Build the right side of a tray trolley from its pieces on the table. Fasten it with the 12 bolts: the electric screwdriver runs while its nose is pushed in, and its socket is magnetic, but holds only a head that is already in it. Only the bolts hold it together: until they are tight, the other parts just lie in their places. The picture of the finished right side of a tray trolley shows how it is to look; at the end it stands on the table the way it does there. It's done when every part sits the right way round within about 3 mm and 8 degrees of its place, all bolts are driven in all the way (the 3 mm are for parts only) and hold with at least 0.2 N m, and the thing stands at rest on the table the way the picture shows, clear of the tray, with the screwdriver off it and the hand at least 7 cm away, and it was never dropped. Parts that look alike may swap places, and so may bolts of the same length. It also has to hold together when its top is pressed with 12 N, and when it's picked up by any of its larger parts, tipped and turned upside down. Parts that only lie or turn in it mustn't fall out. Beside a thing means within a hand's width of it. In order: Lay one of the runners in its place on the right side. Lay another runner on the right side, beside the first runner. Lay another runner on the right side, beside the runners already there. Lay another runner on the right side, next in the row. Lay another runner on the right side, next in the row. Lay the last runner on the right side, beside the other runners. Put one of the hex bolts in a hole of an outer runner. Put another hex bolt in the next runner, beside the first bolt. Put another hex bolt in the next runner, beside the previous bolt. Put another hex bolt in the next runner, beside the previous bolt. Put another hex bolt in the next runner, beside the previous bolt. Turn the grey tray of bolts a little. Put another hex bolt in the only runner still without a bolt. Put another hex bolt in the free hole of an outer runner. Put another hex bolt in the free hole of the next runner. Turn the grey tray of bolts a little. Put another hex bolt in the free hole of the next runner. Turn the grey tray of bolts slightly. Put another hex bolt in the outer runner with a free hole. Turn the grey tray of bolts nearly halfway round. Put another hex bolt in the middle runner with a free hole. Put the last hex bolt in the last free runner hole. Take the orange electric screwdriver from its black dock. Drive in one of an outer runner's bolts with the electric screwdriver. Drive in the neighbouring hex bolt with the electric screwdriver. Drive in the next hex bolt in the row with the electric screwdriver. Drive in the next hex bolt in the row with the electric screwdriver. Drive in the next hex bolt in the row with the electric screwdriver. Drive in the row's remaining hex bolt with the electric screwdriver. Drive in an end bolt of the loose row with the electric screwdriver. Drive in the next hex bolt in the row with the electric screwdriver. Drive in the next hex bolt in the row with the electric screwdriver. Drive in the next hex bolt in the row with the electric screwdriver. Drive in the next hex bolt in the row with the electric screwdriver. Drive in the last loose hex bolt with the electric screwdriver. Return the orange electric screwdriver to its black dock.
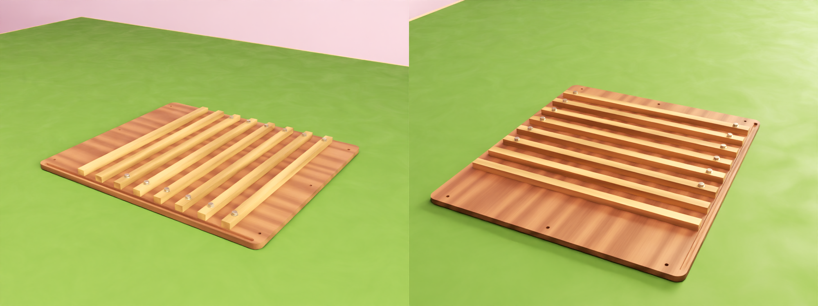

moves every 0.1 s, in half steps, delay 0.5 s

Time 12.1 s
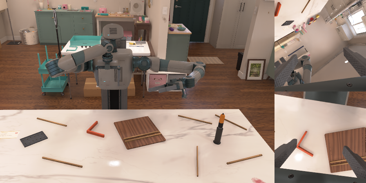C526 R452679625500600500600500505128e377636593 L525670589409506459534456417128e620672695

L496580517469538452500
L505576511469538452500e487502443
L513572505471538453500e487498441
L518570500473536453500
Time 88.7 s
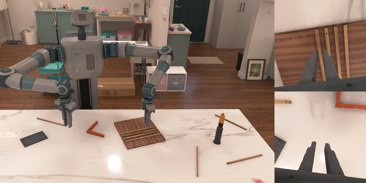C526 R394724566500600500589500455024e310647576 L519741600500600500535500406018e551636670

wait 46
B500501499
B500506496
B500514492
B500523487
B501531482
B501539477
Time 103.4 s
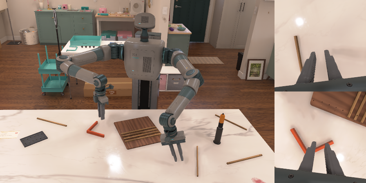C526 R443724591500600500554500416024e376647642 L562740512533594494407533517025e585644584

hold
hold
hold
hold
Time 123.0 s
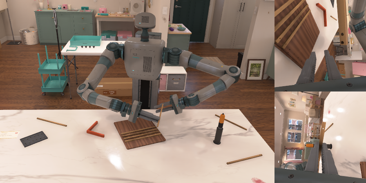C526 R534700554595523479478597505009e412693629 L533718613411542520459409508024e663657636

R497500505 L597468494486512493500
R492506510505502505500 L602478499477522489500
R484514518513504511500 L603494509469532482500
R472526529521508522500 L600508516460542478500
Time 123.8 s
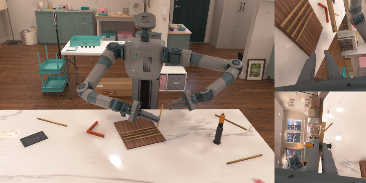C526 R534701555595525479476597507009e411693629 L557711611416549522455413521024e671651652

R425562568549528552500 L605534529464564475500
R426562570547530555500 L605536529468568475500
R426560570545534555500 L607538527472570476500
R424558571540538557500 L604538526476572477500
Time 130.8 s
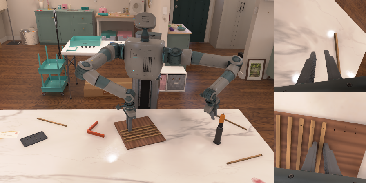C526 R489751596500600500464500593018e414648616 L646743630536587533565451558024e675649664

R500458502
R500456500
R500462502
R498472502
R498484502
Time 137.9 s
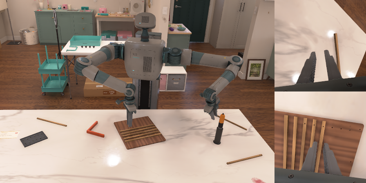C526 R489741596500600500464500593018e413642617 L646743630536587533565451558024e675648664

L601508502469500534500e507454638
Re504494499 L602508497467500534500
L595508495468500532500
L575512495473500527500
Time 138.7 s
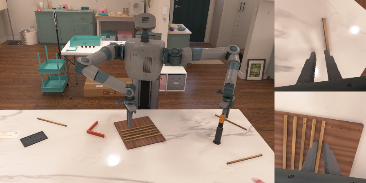C526 R489741597500600500464500593018e413642617 L668746630510599511574485565024e678638693

L496518501
L496510501
L498504500
L498502502500500500476
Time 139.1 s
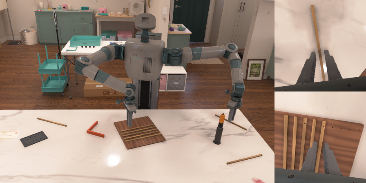C526 R489741596500600500464500593018e413641617 L677750630500600500575500566024e677637702

hold
hold
hold
hold
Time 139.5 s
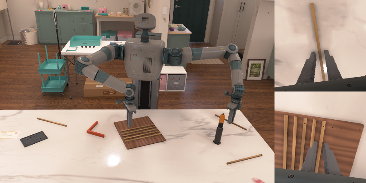C526 R489741596500600500464500593018e413641617 L677753630500600500575500566024e678637701

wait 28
R498498502500500500509
R500492500499496496500 L500496502
R500480500496492493500 L498490502
R503460497495484485500 L494478501
R505438497491474477500 L485462499
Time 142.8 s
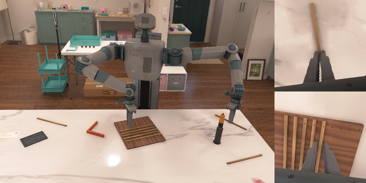C526 R489741596500600500464500593018e413641617 L677753630500600500575500566006e678637700

R506416492487464468500 L469450499500504502500
R509396488480456459500 L450444497501508506500
R513382485477452454500e407486562 L428444492502512508500
R515372484473450453500 L407446486502514510500
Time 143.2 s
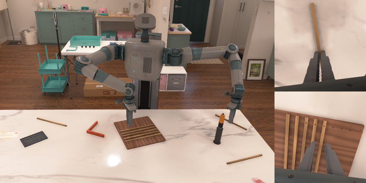C526 R490739596503600499461502592027e411641617 L677752630499600500575500566006e678637701

R517368486469452454500 L391450482501516512500
R517364486463452455500 L383450481501518514500
R515366486459454456500 L381450480501520514500
R511366487457456456500e442530552 L381452482501520514500e505518460
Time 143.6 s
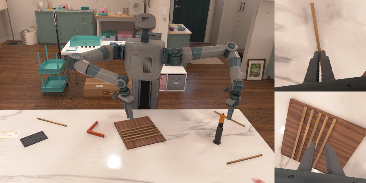C526 R491723594524597493443520580027e399637624 L671744629498600500577501564006e677635703

R510376490460462458500 L379456482501518514500
R508392490463470463500 L378456485499518515500
R507418494471478472500 L376456485499518515500
R505440495477484481500 L378454485499520515500
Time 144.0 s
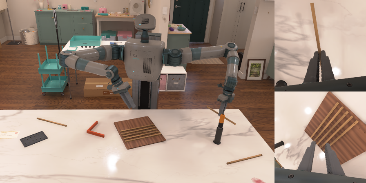C526 R494699591553584487433552553027e383637636 L652734625491600502583506556006e677635702

R503464497487490487500 L380454484499520515500
R502482500 L380454486499518515500
L378454485499518515500
L378454485499518515500
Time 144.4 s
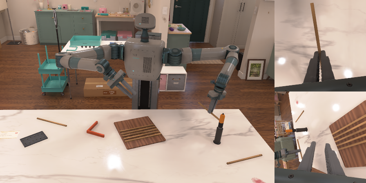C526 R496678589575564483439576522027e374642644 L630726621483599503588513545006e678638694

L381454480497518513500
L383454480497518515500
L381452480497518515500
L380450484497518515500
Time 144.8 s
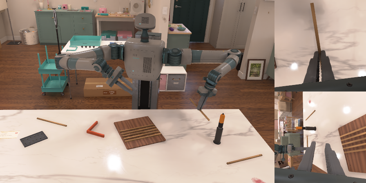C526 R497672588580557483444582512027e373646646 L608718618476597505591521535006e678641682

L378448485495518515500e455514385
L376450485495518515500
L375450483493518516500
L377452483495518515500
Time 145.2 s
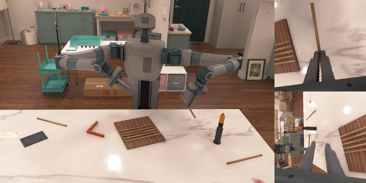C526 R497672588580557483444582512027e373646646 L586710614469595507593529524006e675646664

L379450482495518515500
L379450482495516513500e421496397
L380448484493516514500
L380450484491516516500
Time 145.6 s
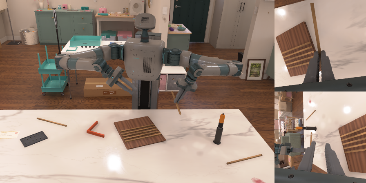C526 R497672588580557483444582512027e373646646 L564701611462592509592537512006e668649643

L382454486491516516500e416494419
L385452483493516516500
L394454485493514514500
L407460486494512512500
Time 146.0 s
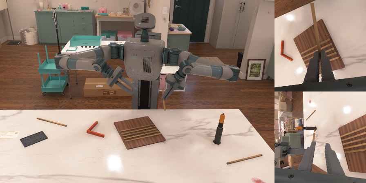C526 R497671588580557483444582512027e373646646 L542692607455589511589545501006e655650623

L428470492494508510500
L450478495496506509500
L471486498
L488494501498502502500
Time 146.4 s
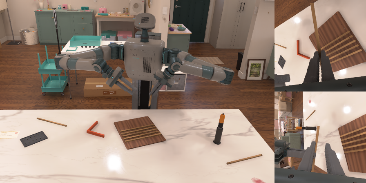C526 R497672588580557483444582512027e373646646 L521684603448585512584553490006e639648607

L496498501
hold
hold
hold
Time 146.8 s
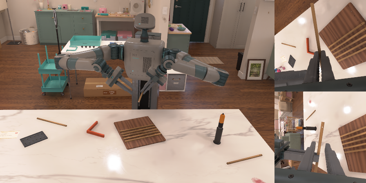C526 R496672588580557483444582512027e373646646 L508679601444582512580557483006e628647599

hold
hold
hold
hold
R506502501
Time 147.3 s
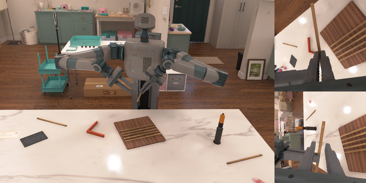C526 R496672588580557483445582512027e373646646 L507679601444582512580557483006e626648598

R514508499
R524516499
R532524497
R534524494498500502500
R532522495
R524514497
R516510498
hold
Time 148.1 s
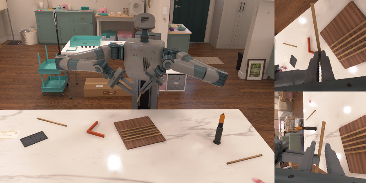C526 R499674587580557483445582512027e374646644 L507679601444582512580557483006e626648598

hold
R500498502
R500498502500500500474
hold
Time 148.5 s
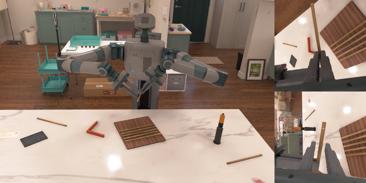C526 R505678586580558483444582512027e378647640 L507679601444582512580557483006e626648598

hold
hold
hold
hold
hold
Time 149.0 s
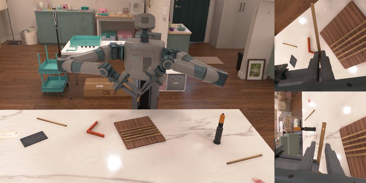C526 R505678586580558482444582512021e378648639 L507679601444582512580557483006e626648598

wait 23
L500498502500500500518
hold
hold
L503494503
L509488502
L510478500
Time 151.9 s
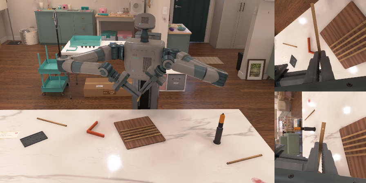C526 R505678586580558483443582511009e378648639 L507679601444582513580557483006e626648598

L509468494500500502500
L497456486501500506500e498482498
L481446478502500508500
R500498502499500496500 L458440469503500512500
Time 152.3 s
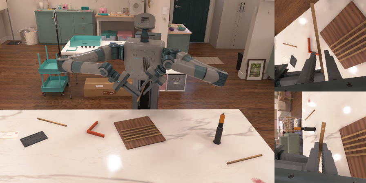C526 R505678586580558483444582512009e378647639 L508678601444582513580557483024e626648598

R500502502498502490500 L437440459504500518500
R500500502495500479500 L426446443503500524500
R501498504493500469500 L425458431504500528500
R501498504491500461500 L441480421505498530500
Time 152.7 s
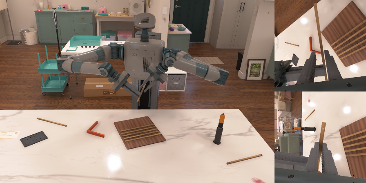C526 R505678586580558483444582512009e378647639 L509672599442581513579559483024e627646599

R501498504490500457500 L464500414508498533500
R500498502491500461500 L493524415508498533500
R500498502493500471500 L518544418505498532500e522582517
R500498500496500482500 L537558426504498528500
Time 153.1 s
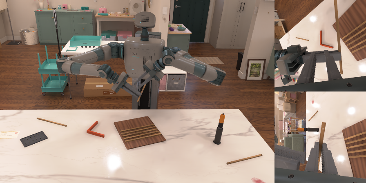C526 R506678586584551482450586511009e377650641 L498662590434573515572568484024e621644595

R502498502 L547566434503498524500
R502494502499500496500 L541564448502500518500
L528566461503500514500
L503560477502500510500
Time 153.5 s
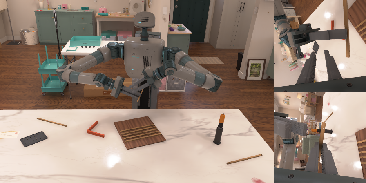C526 R505678586594528480473596506009e374668648 L492663575421558518557581488024e617655594

L479554488502498508500
R498500502 L455544502
L437540512
L434534517e457516483
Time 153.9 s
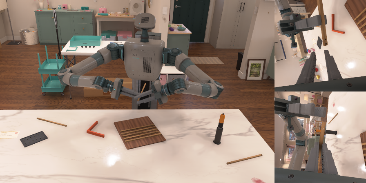C526 R506678586595522479478597505009e374675650 L499675563413546519545589490024e623669599

L438530516
L456522512
L467514509
L483506506
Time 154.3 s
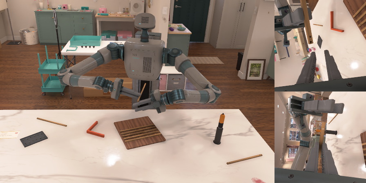C526 R506678586595522479478597505009e374676650 L495685561411542519541591491024e621677600

hold
hold
hold
hold
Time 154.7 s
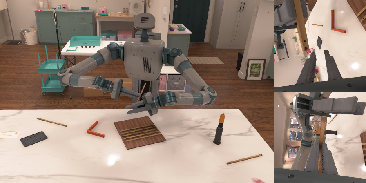C526 R506679586595522479478597505009e374676650 L485690563411542519541591491024e614680597

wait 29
L506496501
L516492496
L531484493
L545476492
L561466488
L571462486
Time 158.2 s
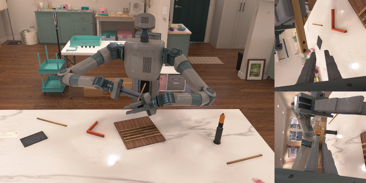C526 R506678586595522479478597505009e374676650 L483691563411542519541591491024e613680597

R492504502503502503500 L571464486
R483514498508504508500 L561470490
R465530491518506516500 L546476494
R450548487526508525500 L530482495
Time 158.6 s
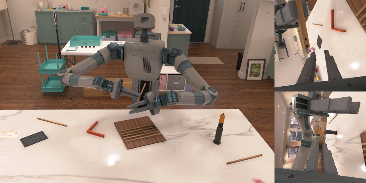C526 R506678586595522479478597505009e374676650 L489688562411542519541591491024e616679598

R433570484537512535500 L516490498
R425586484545516543500
R426596488548522551500
R430600498549526554500 L500498502
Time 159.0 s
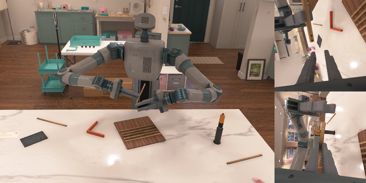C526 R504680585594526479475597508009e373674650 L502682559411542519541591491024e623676601

R441600509547530555500e524418462
R452600521543534556500
R468600532540536557500
R485602542538538557500
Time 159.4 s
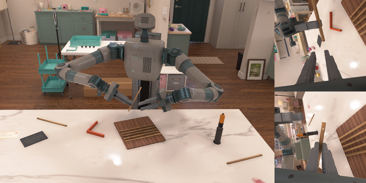C526 R492693582584550481457584532009e370664651 L504681558411542519541591491024e625675602

R500598553534542558500e590454416
R512594563529542557500
R519584567523540554500
R523574565519536547500
